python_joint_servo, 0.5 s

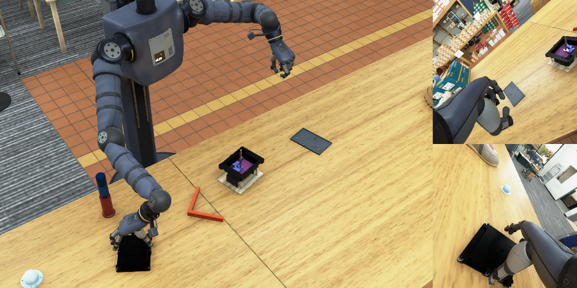R joints 51 39 -32 43 18 -108 121, 521 -580 46, 0 1 -100, -73 -69 0, 96, tips 15 -12 123, 24 106 124, 7 106 125, -10 40 66, -22 39 60. L joints 52 65 -37 123 66 -82 33, 497 271 263, 0 0 -100, -97 25 0, 8, tips 17 -30 106, 18 -64 108, 6 -43 74, -10 -40 66, -21 -39 60. Torso joints 680. Base. Camera 1391 -1172 1415, -48 56 -67, 76 64 -1
right.servo_j([0.894, 0.684, -0.553, 0.747, 0.308, -1.891, 2.118])
right.gripper.move(0.096)
right.move_thumb(0.015, -0.012, 0.123)
right.move_index(0.024, 0.106, 0.124)
right.move_middle(0.007, 0.106, 0.125)
right.move_ring(-0.010, 0.040, 0.066)
right.move_little(-0.022, 0.039, 0.060)
left.servo_j([0.907, 1.128, -0.647, 2.138, 1.144, -1.429, 0.569])
left.gripper.move(0.008)
left.move_thumb(0.017, -0.030, 0.106)
left.move_index(0.018, -0.064, 0.108)
left.move_middle(0.006, -0.043, 0.074)
left.move_ring(-0.010, -0.040, 0.066)
left.move_little(-0.021, -0.039, 0.060)
torso.move(0.680)
base.move(0.000, 0.000, 0.000)

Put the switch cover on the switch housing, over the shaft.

right.servo_j([0.902, 0.662, -0.559, 0.692, 0.296, -1.864, 2.123])
right.move_index(0.023, 0.105, 0.124)
right.move_ring(-0.010, 0.040, 0.067)
right.move_little(-0.021, 0.039, 0.060)
left.servo_j([0.907, 1.128, -0.647, 2.140, 1.144, -1.429, 0.571])
left.move_thumb(0.017, -0.031, 0.106)
left.move_index(0.018, -0.064, 0.107)
base.move(0.000, 0.000, 0.001)
